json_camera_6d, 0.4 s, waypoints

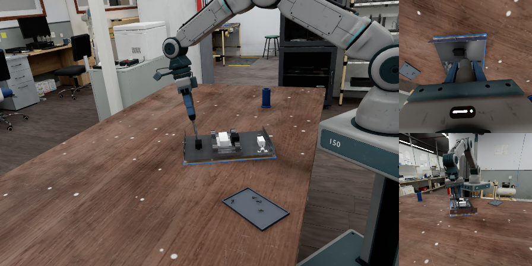R -31 -81 1083, 23 94 26, 0 -26 96, 34. Base. Camera 497, -7 -91 -40
{"arm": {"position": [-0.031, -0.081, 1.083], "rotation": [-0.974, 0.219, 0.064, 0.004, -0.264, 0.964], "gripper": 0.034}, "base": [0.000, 0.000, 0.000]}

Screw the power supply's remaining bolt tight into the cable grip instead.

{"arm": {"position": [-0.029, -0.074, 1.086], "rotation": [-0.973, 0.221, 0.064, 0.005, -0.260, 0.966], "gripper": 0.000}, "base": [0.000, 0.000, -0.001]}
